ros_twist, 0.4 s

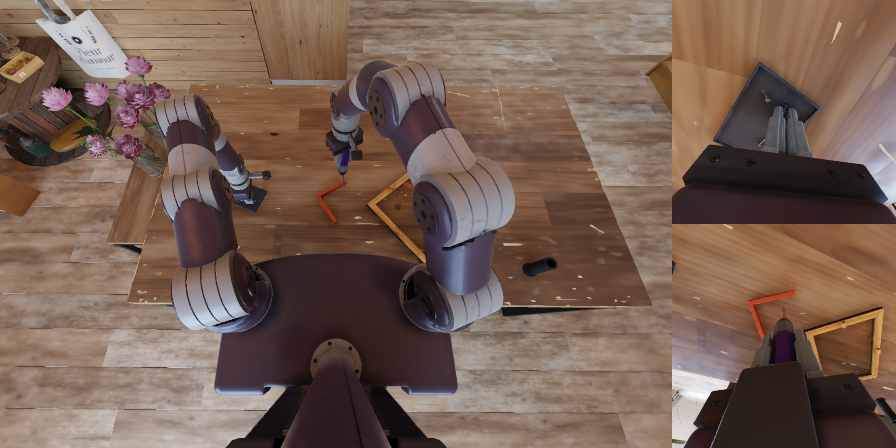R 495 -22 210, 0 1 -100, 51 -86 0, 31. L 453 321 21, -1 5 -100, -100 -7 1, 6. Base. Head 0 68. Camera 1 2 897, 37 0 -93, 0 -100 0

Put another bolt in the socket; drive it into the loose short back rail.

right_twist: {linear: {x: 0.000, y: 0.000, z: 0.000}, angular: {x: 0.00, y: 0.00, z: 0.00}}
right_gripper: {position: 0.000}
left_twist: {linear: {x: 0.000, y: 0.000, z: -0.008}, angular: {x: 0.00, y: 0.00, z: 0.00}}
left_gripper: {position: 0.008}
cmd_vel: {linear: {x: 0.000, y: 0.000}, angular: {z: 0.000}}
head: {pan: 0.00, tilt: 0.00}
